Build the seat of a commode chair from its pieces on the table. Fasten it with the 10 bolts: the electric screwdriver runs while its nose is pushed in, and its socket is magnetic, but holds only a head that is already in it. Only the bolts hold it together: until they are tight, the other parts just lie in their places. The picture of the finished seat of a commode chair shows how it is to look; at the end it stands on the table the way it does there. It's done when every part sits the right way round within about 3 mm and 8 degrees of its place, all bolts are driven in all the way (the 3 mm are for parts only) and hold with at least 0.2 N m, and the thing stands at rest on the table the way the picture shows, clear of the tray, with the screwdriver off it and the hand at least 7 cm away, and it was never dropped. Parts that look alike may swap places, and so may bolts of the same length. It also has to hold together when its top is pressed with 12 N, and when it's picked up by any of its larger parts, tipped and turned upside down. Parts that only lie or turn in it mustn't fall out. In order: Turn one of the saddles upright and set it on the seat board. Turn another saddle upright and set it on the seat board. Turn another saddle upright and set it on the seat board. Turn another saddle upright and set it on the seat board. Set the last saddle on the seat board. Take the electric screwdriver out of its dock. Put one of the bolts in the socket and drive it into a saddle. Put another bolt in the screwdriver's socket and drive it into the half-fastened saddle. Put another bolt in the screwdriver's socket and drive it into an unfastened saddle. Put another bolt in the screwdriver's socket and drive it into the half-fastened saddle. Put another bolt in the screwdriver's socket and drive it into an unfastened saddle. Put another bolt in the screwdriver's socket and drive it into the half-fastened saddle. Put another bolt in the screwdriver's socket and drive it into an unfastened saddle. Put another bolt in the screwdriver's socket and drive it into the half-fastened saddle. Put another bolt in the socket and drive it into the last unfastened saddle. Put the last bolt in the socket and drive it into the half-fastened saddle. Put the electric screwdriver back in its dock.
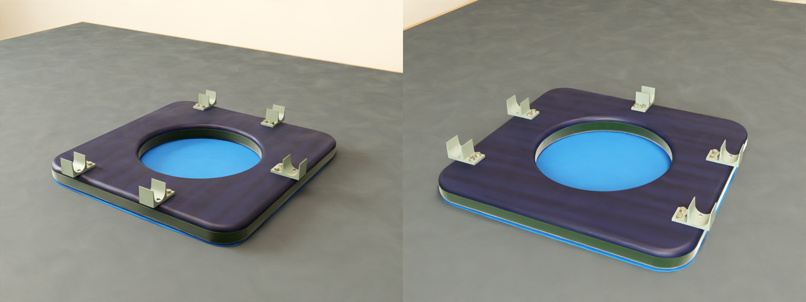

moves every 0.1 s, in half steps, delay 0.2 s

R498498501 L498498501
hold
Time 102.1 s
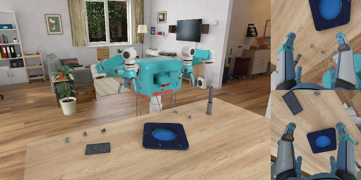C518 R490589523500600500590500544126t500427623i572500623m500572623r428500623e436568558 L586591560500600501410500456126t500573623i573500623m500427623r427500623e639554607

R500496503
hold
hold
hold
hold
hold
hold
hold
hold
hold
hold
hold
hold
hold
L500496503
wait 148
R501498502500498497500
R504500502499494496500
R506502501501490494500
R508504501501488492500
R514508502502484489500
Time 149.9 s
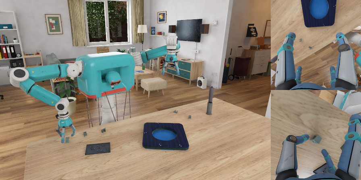C518 R385664514500600500600500509051t500467623i596500608m500532623r404500609e328566515 L560575572499600501419500441126t500573623i573500623m500427623r427500623e577540640

R498506501
hold
hold
hold
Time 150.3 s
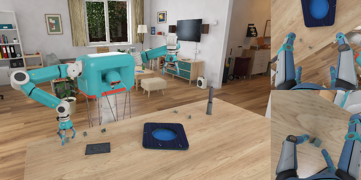C518 R385668514499600500600501508051t500467623i596500608m500532623r404500609e328570515 L560575572499600501419500441126t500573623i573500623m500427623r427500623e577540640

hold
hold
hold
hold
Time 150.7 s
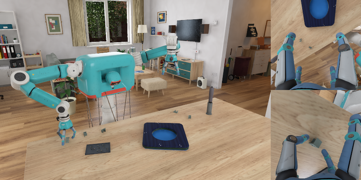C518 R385668514499600500600501508051t500467623i596500608m500532623r404500609e328570515 L560575572499600501419500441126t500573623i573500623m500427623r427500623e577540640

hold
hold
hold
hold
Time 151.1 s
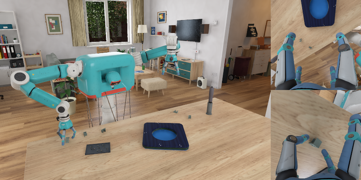C518 R385668514499600500600501508051t500467623i596500608m500532623r404500609e328570515 L560575572499600501419500441126t500573623i573500623m500427623r427500623e577540640

hold
hold
hold
Rt500505500m500495500
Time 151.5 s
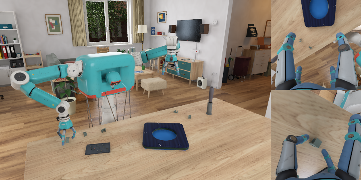C518 R385668514499600500600501508051t500467623i596500609m500532623r404500609e328570515 L560575572499600501419500441126t500573623i573500623m500427623r427500623e577540640

hold
Rt500505500m500495500
Rt500505500m500495500
Rt500505500m500495500
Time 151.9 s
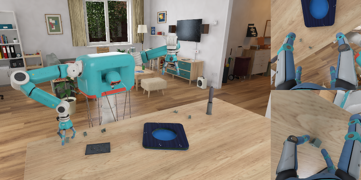C518 R385668514499600500600501508045t500471623i596500608m500529623r404500609e328570515 L560575572499600501419500441126t500573623i573500623m500427623r427500623e577540640

Rt500505500m500495500
Rt500505500m500495500
Rt500505500m500495500
Rt500505500m500495500
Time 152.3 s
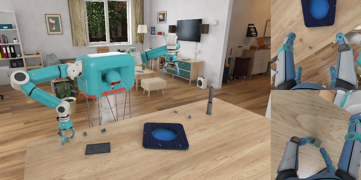C518 R385668514499600500600501508034t500477623i596500609m500524623r404500609e328570515 L560575572499600501419500441126t500573623i573500623m500427623r427500623e577540640

Rt500505500m500494500
Rt500505500m500494500
Rt500505500m500494500
Rt500505500m500494500
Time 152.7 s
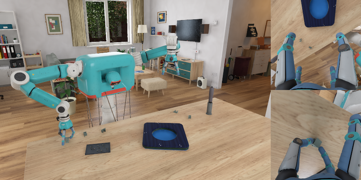C518 R385668514499600500600501508023t500483623i596500609m500519623r404500609e328570515 L560575572499600501419500441126t500573623i573500623m500427623r427500623e577540640

Rt500502499m500496498
Rt500503497i497500503m500494496r503500503
Rt500503497i496500504r504500504
R500496497t500506498i495500504m500493497r505500504
